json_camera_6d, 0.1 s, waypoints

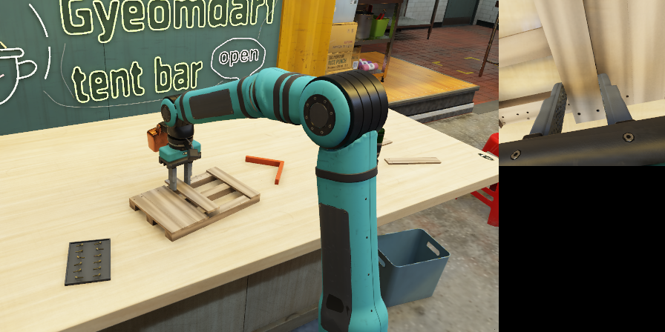R -197 49 1309, -7 88 48, -73 28 -63, 38. Base. Camera 725, 7 -88 -47
{"arm": {"position": [-0.197, 0.049, 1.309], "rotation": [0.683, 0.393, -0.616, -0.727, 0.281, -0.627], "gripper": 0.038}, "base": [0.000, 0.000, 0.000]}

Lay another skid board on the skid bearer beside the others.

{"arm": {"position": [-0.197, 0.057, 1.314], "rotation": [0.682, 0.394, -0.616, -0.727, 0.280, -0.627], "gripper": 0.022}, "base": [0.000, 0.000, 0.000]}
